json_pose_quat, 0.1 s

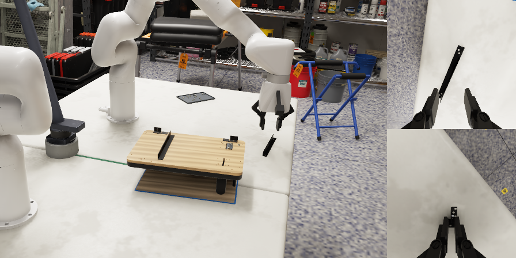R 170 -771 31, 0 0 -100, -70 -72 0, 11. L 624 287 87, -1 -1 -100, -97 -25 1, 45. Camera 670 -1010 610, -22 89 -40, 96 26 5
{"right": {"position": [0.170, -0.771, 0.031], "rotation": [0.001, 0.927, -0.376, 0.000], "gripper": 0.011}, "left": {"position": [0.624, 0.287, 0.087], "rotation": [0.006, 0.792, -0.611, -0.003], "gripper": 0.045}}

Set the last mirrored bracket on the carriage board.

{"right": {"gripper": 0.000}}
